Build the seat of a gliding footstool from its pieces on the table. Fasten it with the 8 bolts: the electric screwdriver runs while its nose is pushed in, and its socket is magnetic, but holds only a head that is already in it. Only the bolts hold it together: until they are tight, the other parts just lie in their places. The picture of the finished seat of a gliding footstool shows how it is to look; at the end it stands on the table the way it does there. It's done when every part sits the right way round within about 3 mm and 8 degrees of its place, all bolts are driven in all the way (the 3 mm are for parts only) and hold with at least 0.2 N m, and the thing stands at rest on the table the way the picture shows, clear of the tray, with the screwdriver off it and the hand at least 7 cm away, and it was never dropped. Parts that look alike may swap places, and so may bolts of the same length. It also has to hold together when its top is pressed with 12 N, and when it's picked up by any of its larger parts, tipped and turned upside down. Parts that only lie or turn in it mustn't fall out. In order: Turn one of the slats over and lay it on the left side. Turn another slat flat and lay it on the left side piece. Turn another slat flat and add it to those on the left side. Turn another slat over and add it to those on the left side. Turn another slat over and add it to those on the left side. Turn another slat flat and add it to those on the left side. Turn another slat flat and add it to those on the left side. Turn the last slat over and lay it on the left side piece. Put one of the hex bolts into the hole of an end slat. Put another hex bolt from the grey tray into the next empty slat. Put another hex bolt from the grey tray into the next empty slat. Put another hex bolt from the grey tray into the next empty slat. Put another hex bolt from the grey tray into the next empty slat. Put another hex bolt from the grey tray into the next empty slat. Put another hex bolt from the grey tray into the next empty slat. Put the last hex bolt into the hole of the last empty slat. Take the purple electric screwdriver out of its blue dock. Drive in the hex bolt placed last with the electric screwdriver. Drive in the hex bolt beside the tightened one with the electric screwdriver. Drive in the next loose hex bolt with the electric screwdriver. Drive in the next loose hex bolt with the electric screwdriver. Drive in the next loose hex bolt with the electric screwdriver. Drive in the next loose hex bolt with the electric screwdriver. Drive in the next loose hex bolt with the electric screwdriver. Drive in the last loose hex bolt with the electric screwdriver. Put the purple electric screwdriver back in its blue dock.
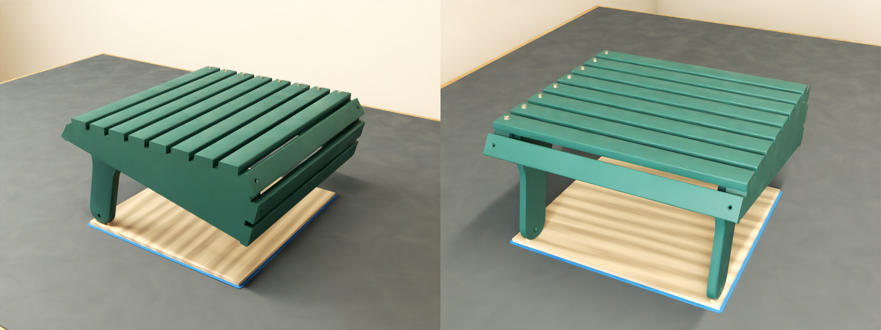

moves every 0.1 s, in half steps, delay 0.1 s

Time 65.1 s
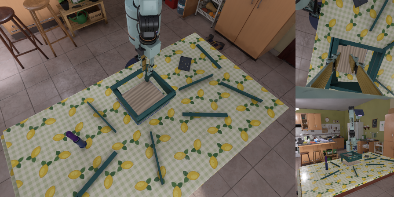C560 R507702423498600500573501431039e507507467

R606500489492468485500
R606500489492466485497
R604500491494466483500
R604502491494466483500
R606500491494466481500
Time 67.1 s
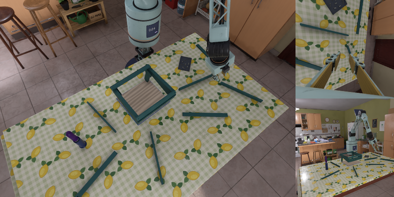C560 R623706412541588526576452544040e558536453

R604526487508470483500
R602532489508470483500
R598540488508470483500
R590552487508470483500
R578568488510474485500
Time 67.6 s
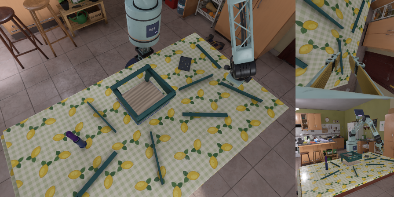C560 R650715409538580545554441559040e575563443

R565580493507478487500
R553590493505484488500
R543590496505490490500
R535582496503496492500
R526568497501500494500
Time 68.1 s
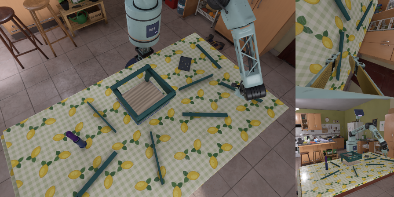C560 R664737408534575557541434563040e587596436

R515548495
R507534493
R501516494
hold
hold
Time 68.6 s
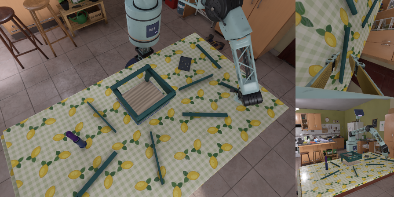C560 R667744407536574557540433563040e588604434

R498500500498500500500
hold
hold
hold
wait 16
R504498504494500503500
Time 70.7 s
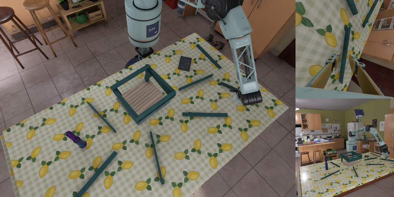C560 R666744407536575556540434563040e588603435

R507498509485500508500
R512494517474500517500
R516492524463500524500
R519490530452498531500
R521492532446498537500
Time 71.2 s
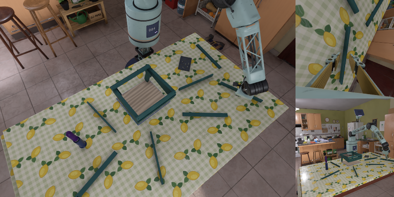C560 R669744411526588539547453575040e597583448

R521502528448500537500
R516514520452500533500
R509524511463498524500
R505528507476498516500
R502526500487500509500
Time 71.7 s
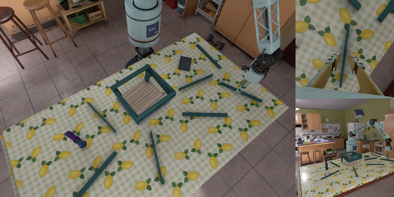C560 R672747416503600503553496584040e613574467

R502524500
R500514502
R500506500
R500502500
R500502500500500500460
